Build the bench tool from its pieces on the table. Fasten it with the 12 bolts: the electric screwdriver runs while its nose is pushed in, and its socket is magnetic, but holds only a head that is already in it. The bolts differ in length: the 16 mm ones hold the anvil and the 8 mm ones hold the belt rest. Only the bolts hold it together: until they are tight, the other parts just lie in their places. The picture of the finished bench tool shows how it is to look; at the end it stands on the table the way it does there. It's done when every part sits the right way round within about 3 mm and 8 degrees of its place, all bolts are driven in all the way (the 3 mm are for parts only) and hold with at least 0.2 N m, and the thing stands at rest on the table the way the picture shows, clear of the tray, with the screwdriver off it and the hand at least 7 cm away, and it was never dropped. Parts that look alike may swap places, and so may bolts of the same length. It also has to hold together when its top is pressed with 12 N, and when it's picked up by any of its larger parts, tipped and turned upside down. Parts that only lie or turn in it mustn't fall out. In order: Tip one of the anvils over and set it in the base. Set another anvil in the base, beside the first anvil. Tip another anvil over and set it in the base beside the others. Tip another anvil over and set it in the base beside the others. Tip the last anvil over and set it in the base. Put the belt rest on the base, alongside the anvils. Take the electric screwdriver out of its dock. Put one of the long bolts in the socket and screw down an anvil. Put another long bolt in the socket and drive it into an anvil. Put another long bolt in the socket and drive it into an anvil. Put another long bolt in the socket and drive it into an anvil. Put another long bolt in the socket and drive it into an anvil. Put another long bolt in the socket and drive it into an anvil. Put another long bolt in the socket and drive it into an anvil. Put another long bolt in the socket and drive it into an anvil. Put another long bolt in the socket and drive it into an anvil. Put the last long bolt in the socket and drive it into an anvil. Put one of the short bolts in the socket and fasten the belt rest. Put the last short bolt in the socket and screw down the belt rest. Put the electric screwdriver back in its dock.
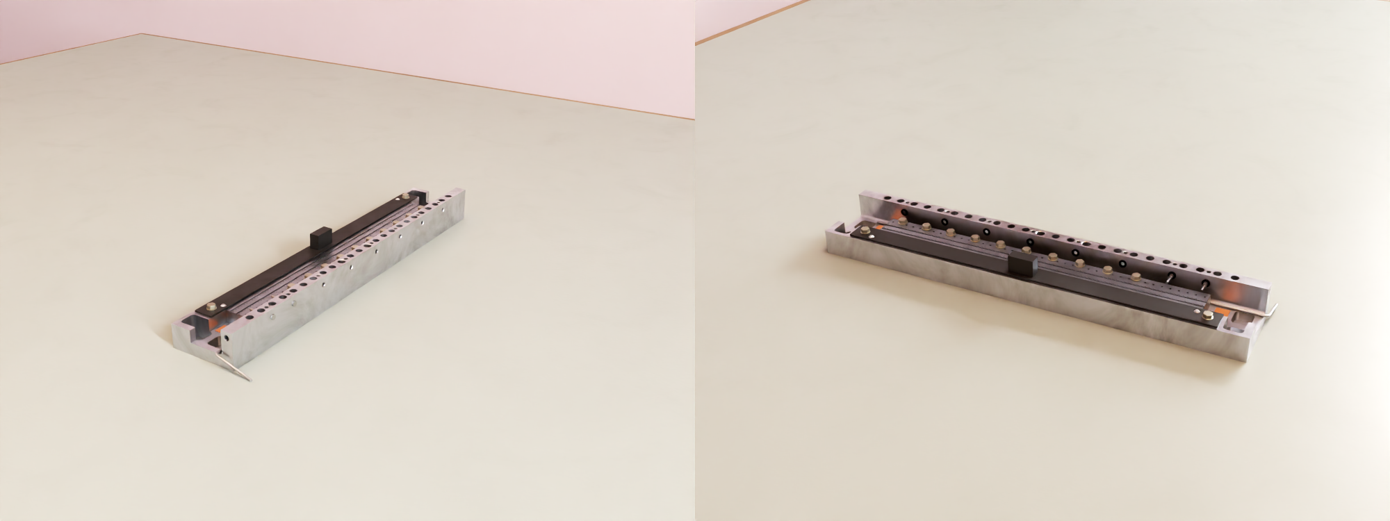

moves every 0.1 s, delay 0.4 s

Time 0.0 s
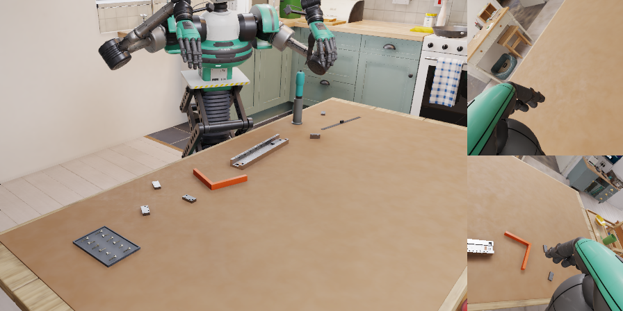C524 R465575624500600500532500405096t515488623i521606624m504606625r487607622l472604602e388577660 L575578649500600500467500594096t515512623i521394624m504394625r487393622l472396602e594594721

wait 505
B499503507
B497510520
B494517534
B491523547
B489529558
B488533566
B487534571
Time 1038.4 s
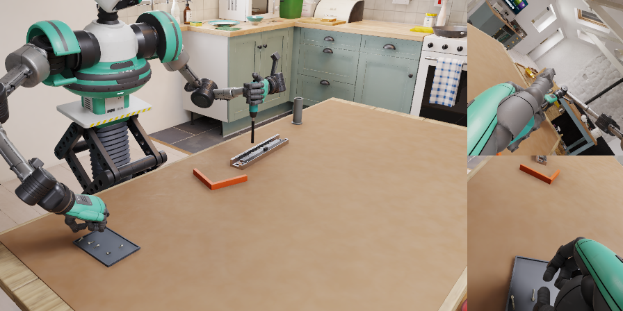C524 R410648475486596526589500545001t518535606i519559608m507543574r490540566l478539559e344576506 L502593607405496470470502595000t565404579i522454582m505456582r488463578l471449578e470620683

R501500498499518502500
R501500498499519502500
R501500499499519502500e486490504
R501500499499518502500
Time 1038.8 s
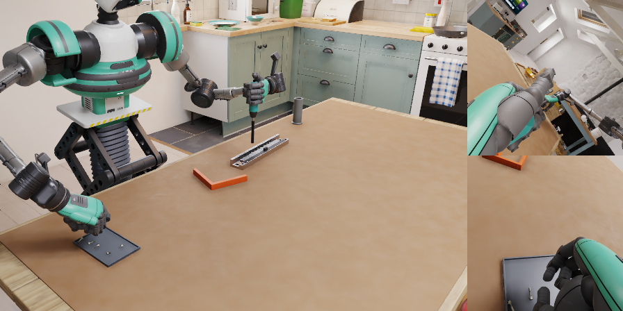C524 R411648474490596527597504522001t518535606i519559608m507543574r490540566l478539559e337574508 L502593607405496470470502595000t565404579i522454582m505456582r488463578l471449578e470620683

R501499498498518502500
R500501499498518502500
R500500498499518502500
R501499498499518502500
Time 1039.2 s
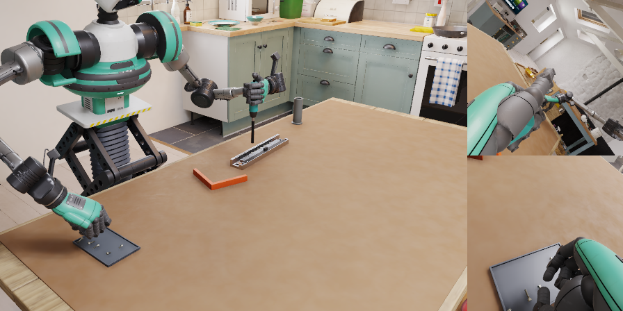C524 R412648473494596528600507494001t518535606i519559608m507543574r490540566l478539559e331571510 L502593607405496470470502595000t565404579i522454582m505456582r488463578l471449578e470620683

R502500498499518502500
R501501499499518502500
R501502499499518502500
R501504498498517502500
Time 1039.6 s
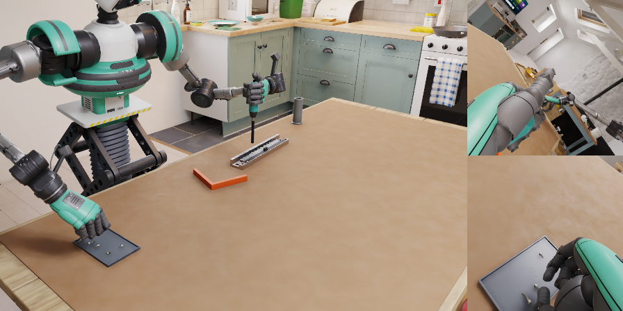C524 R412648472499596527593511464001t518535606i519559608m507543574r490540566l478539559e326569512 L502593607405496470470502595000t565404579i522454582m505456582r488463578l471449578e470620683

R499510497499511502500
R497515497500505501500
R497512499
hold
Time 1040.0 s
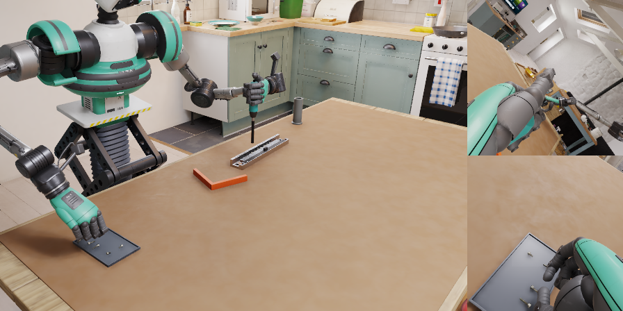C524 R413649471503597524580512441001t518535606i519559608m507543574r490540566l478539559e324568512 L502593607405496470470502595000t565404579i522454582m505456582r488463578l471449578e470620683

hold
R500499500
hold
hold
